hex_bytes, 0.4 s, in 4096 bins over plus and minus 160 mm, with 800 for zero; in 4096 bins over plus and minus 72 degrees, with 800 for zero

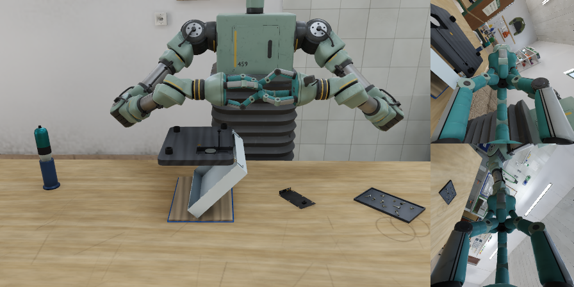R 117 238 1013, 100 -1 -4, -1 -100 -1, 14, tips 0 -16 144, 12 7 144, -13 8 144. L 129 239 1012, -100 0 3, 0 -100 0, 14, tips 0 16 144, 13 -8 144, -12 -7 144. Base. Camera 515, 0 37 93, 100 1 0

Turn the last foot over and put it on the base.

800800800800800800FFF800800800800800800800800800800800800800800800DFB80086982386E7B08347777CB838800800800
